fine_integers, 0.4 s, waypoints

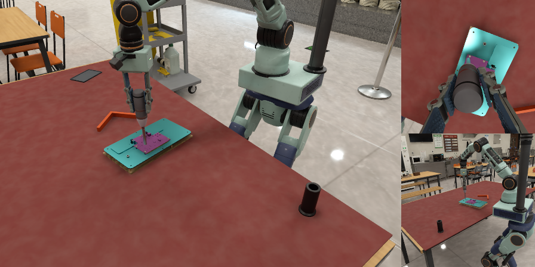R 571 -153 214, 0 0 -100, 54 -84 0, 36. Base. Camera 1084 533 671, -63 -54 -56, -65 76 -1
57100,-15308,21395,-30114,-8847,32,3629,0,0,0

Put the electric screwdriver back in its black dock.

53402,-880,24107,-28542,-12968,2,2013,-2,26,1
